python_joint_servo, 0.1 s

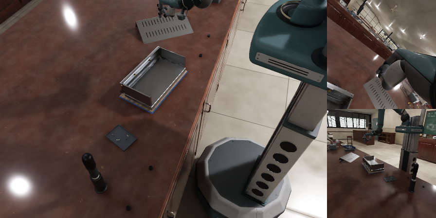R joints 6 51 125 -59 0, 597 -45 289, 43 -5 -90, 90 -10 43, 0, tips 21 44 80, 18 47 124, 6 43 74. Torso joints 870. Base. Camera 13 847 944, 34 -53 -78, -84 -53 -1
arm.servo_j([0.111, 0.887, 2.187, -1.023, -0.001])
arm.gripper.move(0.000)
arm.move_thumb(0.021, 0.044, 0.080)
arm.move_index(0.018, 0.047, 0.124)
arm.move_middle(0.006, 0.043, 0.074)
torso.move(0.870)
base.move(0.000, 0.000, 0.000)

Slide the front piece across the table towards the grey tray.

arm.servo_j([0.111, 0.921, 2.172, -1.044, -0.001])
arm.move_index(0.017, 0.047, 0.124)
torso.move(0.842)
